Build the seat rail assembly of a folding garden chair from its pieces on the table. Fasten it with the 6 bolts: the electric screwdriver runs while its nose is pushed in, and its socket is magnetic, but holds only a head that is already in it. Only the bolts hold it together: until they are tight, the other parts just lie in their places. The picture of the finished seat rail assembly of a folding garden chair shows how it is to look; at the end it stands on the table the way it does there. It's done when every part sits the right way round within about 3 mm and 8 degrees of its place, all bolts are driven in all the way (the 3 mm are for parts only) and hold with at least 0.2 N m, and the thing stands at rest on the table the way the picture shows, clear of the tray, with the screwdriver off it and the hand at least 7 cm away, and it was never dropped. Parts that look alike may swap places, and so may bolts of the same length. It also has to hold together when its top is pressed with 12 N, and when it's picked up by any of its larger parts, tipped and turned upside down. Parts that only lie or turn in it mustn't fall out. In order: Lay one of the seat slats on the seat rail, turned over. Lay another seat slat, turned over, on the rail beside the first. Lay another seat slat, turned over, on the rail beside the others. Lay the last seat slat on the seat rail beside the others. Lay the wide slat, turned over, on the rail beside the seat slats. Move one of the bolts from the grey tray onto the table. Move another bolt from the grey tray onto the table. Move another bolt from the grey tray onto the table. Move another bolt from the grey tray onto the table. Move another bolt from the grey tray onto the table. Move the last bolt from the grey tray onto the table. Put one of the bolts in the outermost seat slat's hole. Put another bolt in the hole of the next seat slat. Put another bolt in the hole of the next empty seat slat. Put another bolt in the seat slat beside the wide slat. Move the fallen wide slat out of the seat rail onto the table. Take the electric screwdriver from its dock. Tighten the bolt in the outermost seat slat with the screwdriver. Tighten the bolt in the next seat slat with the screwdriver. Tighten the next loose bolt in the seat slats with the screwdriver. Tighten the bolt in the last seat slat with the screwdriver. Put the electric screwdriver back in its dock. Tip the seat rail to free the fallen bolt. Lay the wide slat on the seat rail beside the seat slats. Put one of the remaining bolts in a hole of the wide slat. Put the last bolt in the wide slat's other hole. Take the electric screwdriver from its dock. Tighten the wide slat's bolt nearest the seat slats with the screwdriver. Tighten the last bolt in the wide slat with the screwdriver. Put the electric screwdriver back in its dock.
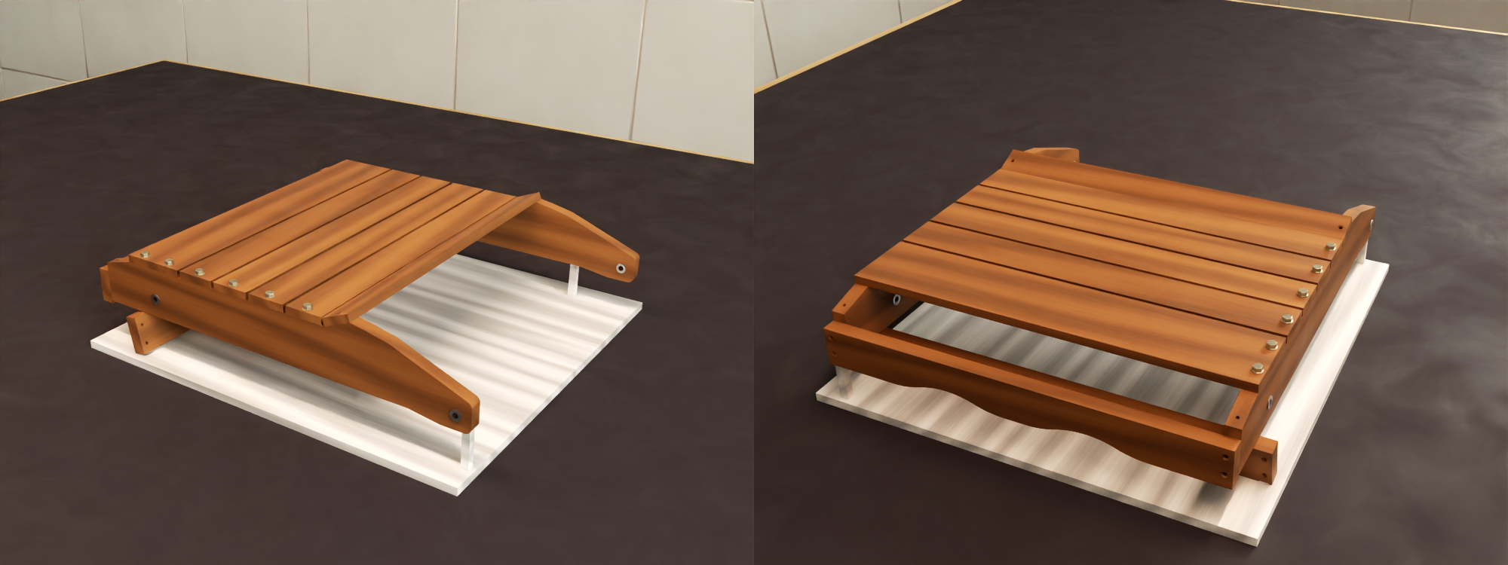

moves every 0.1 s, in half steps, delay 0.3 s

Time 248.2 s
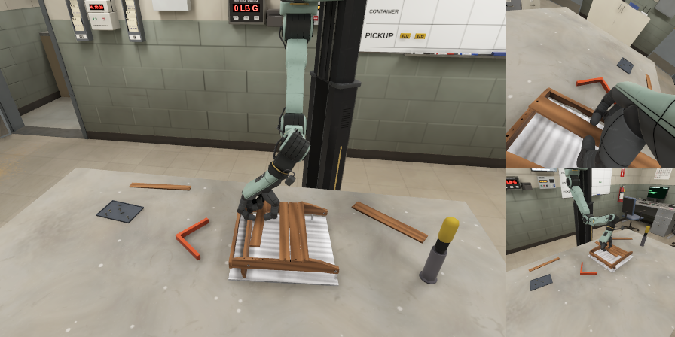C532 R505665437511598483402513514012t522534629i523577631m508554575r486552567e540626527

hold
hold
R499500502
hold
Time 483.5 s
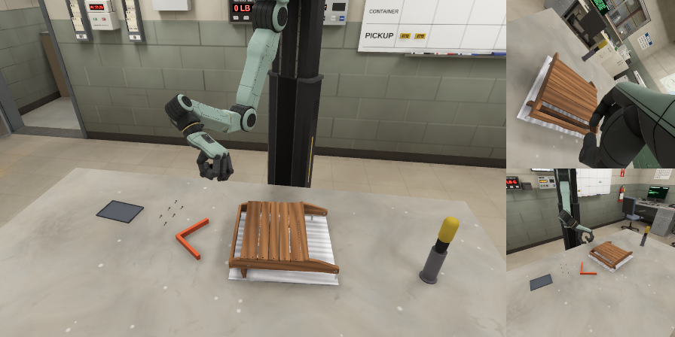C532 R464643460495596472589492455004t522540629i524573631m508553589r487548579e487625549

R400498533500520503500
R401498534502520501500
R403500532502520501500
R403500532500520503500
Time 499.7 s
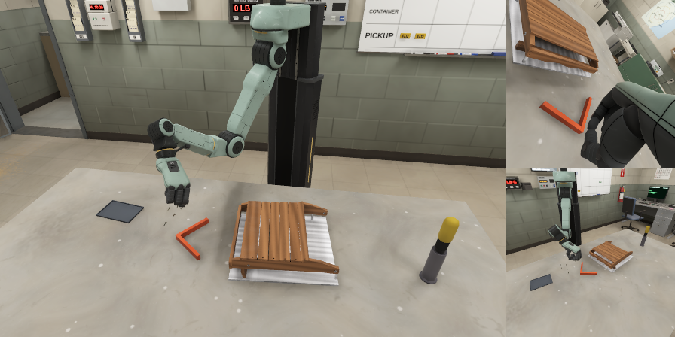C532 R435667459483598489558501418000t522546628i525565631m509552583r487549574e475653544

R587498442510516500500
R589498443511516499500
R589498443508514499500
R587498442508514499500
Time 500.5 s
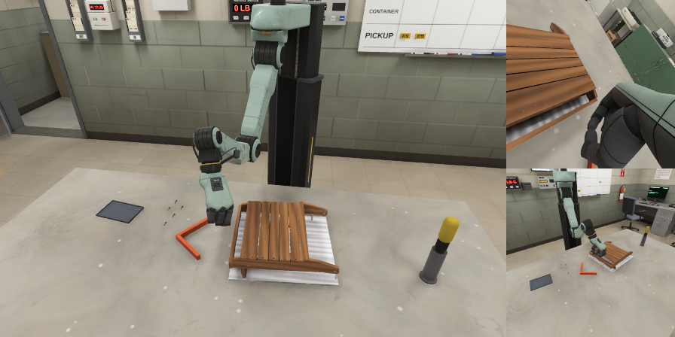C532 R474665435485598510537515408000t522546628i525565631m509552584r487549575e493649526

R587496442508516499500
R586492443508516499500
R586488443508514499500
R585486442508514499500
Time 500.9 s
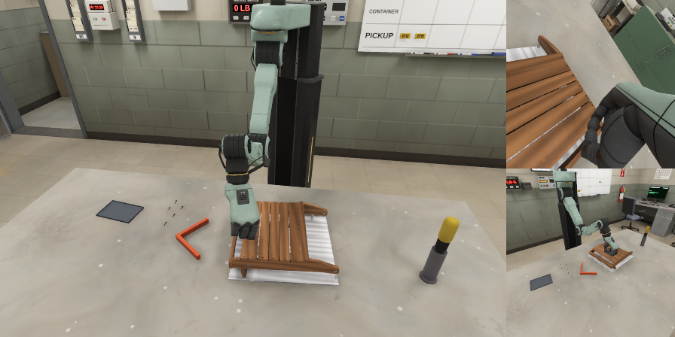C532 R494664422486597520526523406000t522546628i525565631m509552584r487549575e503642515

R578484447507514498500
R569484455506512499500
R549486468503508500500
R528490481501506498500
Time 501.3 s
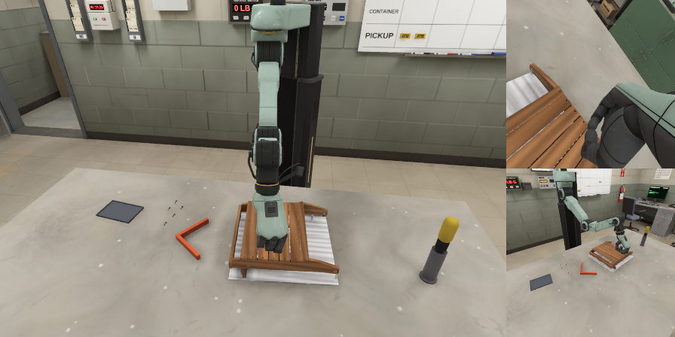C532 R513662410490595529515531406000t522546628i525565631m509552584r487549575e513629503

R512496492
R501498496
hold
hold
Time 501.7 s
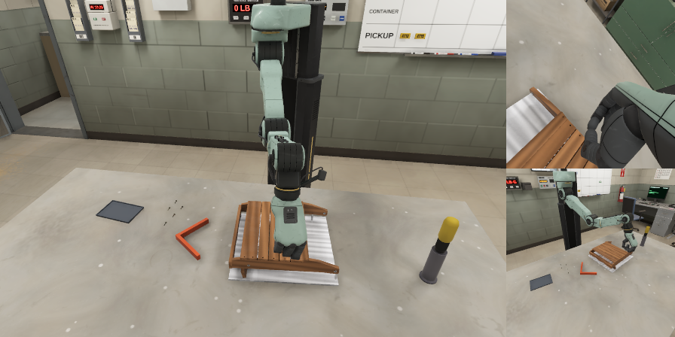C532 R523659404492594533509534406000t522546628i525565631m509552584r487549575e520618496

hold
hold
hold
hold
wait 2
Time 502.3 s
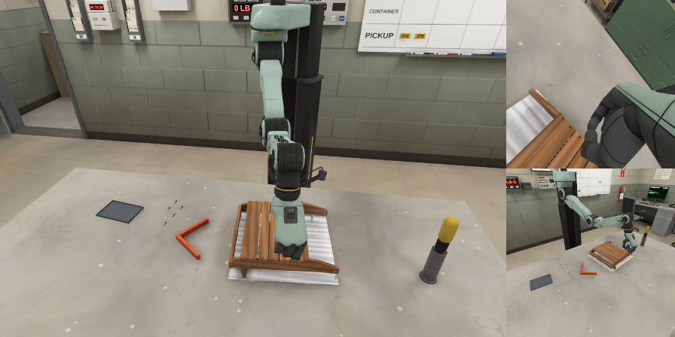C532 R523659403492594533509533406000t522546628i525565631m509552584r487549575e520618496

Rt500501500
hold
hold
hold
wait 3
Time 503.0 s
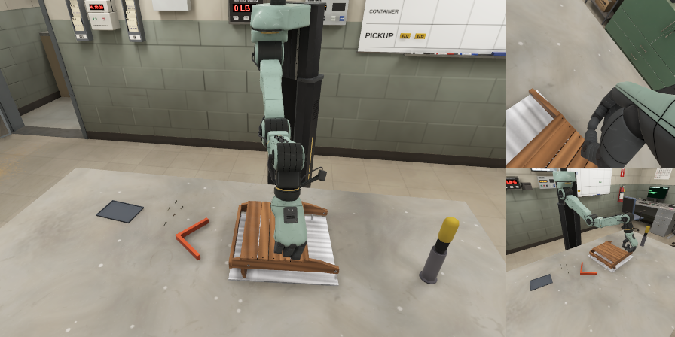C532 R523659403492594533509533406000t522546629i525564631m509552584r487549575e520618496

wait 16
R502502501
R504510501
R509520502
R514530501
R516534500
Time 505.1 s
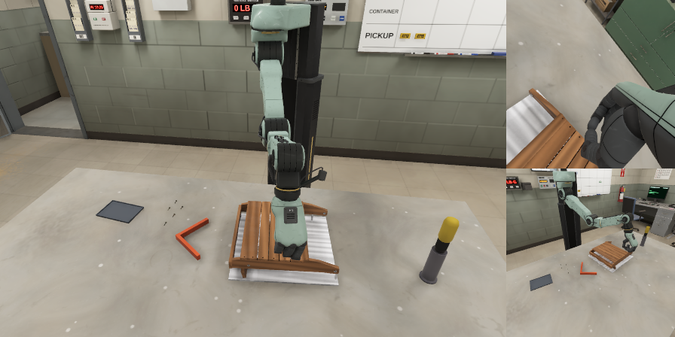C532 R523660404492594533509533406000t522546629i525564631m509552584r487549575e520618496

R512528502
R506518502
hold
R502500501
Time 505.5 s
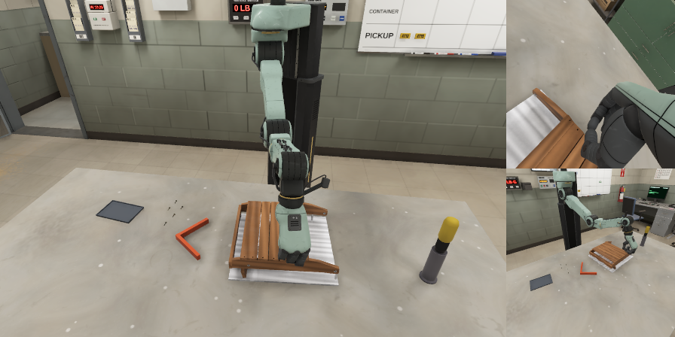C532 R526666404492594533509534406000t522546629i525564631m509552584r487549575e521620497

hold
R500500500
hold
hold
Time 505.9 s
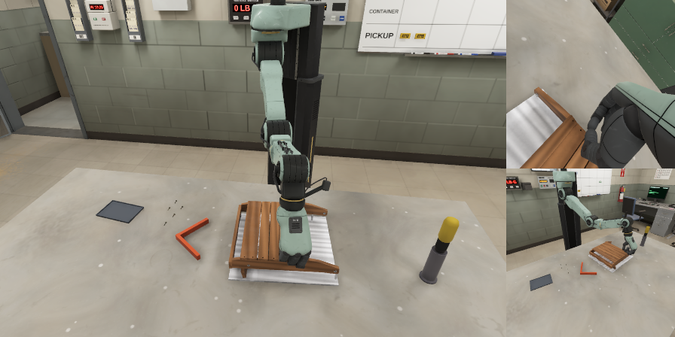C532 R527668404492594533509533406000t522546629i525564631m509552584r487549575e521621498

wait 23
R504504501502502501500
R512508502
R512508502
R506508502
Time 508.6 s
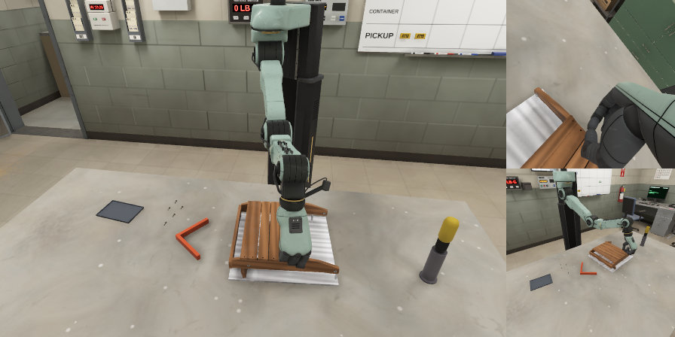C532 R527668404492594533509533406000t522546629i525564631m509552584r487549575e521621498

R503508502
R502506501
R500504500
hold
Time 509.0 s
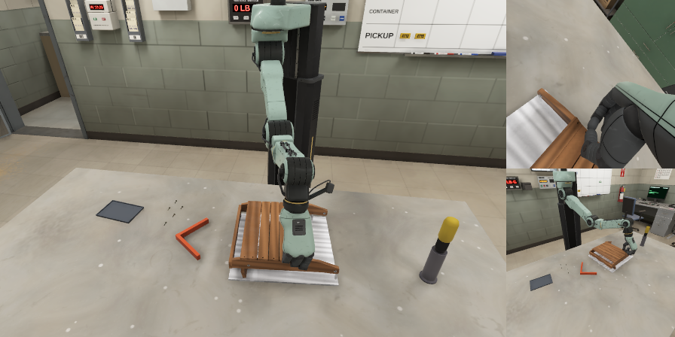C532 R529670404492594534508534406000t522546629i525564631m509552584r487549575e523621498

R500500500
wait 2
R500502500
R500506500
hold
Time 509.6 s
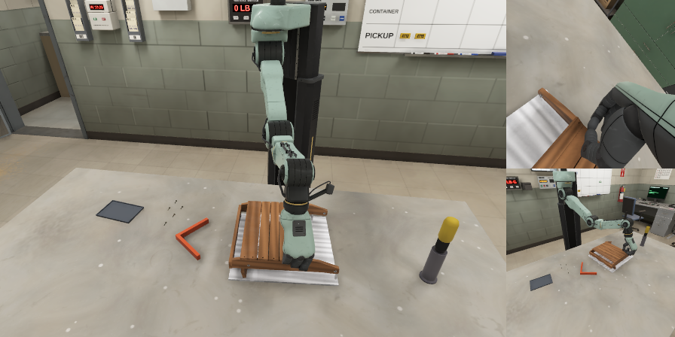C532 R529671404492594533508534406000t522546629i525564631m509552584r487549575e523621498

hold
hold
hold
hold
